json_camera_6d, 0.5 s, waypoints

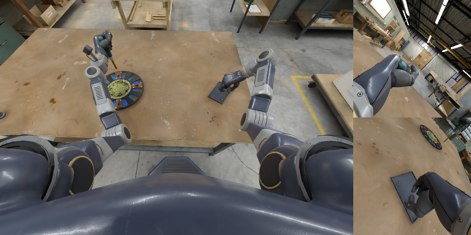R 292 -156 707, 0 44 90, -100 -2 1, 1, tips 17 35 106, 18 59 108, 6 43 74, -10 40 66, -21 39 59. L -316 -413 595, 64 -69 33, 74 67 -4, 0, tips 35 -65 102, 20 -41 65, 5 -39 66, -10 -34 61, -22 -32 58. Base. Head 0 64. Camera 1350, 0 -44 -90
{"right": {"position": [0.292, -0.156, 0.707], "rotation": [-0.021, 0.897, -0.441, -1.000, -0.018, 0.011], "gripper": 0.001, "thumb": [0.017, 0.035, 0.106], "index": [0.018, 0.059, 0.108], "middle": [0.006, 0.043, 0.074], "ring": [-0.010, 0.040, 0.066], "little": [-0.021, 0.039, 0.059]}, "left": {"position": [-0.316, -0.413, 0.595], "rotation": [0.190, -0.271, -0.944, 0.744, 0.667, -0.042], "gripper": 0.000, "thumb": [0.035, -0.065, 0.102], "index": [0.020, -0.041, 0.065], "middle": [0.005, -0.039, 0.066], "ring": [-0.010, -0.034, 0.061], "little": [-0.022, -0.032, 0.058]}, "base": [0.000, 0.000, 0.000], "head": [0.001, 1.111]}

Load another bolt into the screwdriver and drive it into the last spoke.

{"right": {"position": [0.292, -0.156, 0.707], "rotation": [-0.021, 0.898, -0.440, -1.000, -0.018, 0.011], "gripper": 0.001, "thumb": [0.018, 0.035, 0.106], "index": [0.018, 0.058, 0.108], "middle": [0.006, 0.043, 0.074], "ring": [-0.010, 0.040, 0.066], "little": [-0.021, 0.039, 0.059]}, "left": {"position": [-0.321, -0.439, 0.582], "rotation": [0.114, -0.378, -0.919, 0.764, 0.624, -0.162], "gripper": 0.000, "thumb": [0.034, -0.067, 0.101], "index": [0.021, -0.046, 0.056], "middle": [0.006, -0.045, 0.056], "ring": [-0.010, -0.045, 0.055], "little": [-0.022, -0.041, 0.050]}, "base": [0.000, 0.000, 0.000], "head": [-0.001, 1.110]}
